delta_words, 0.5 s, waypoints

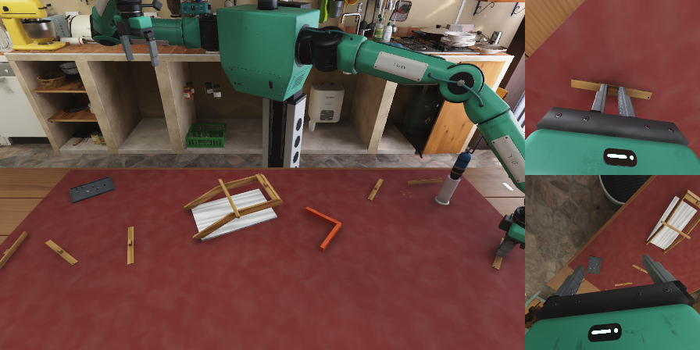R -384 236 933, 0 100 0, 85 0 -52, 110. L 740 684 541, 0 100 0, -69 0 -72, 22. Base. Camera 700, 0 60 80, 100 -1 0

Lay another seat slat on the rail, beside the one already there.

R right 0 L right 0 tipaway 0 close 14 B500500500
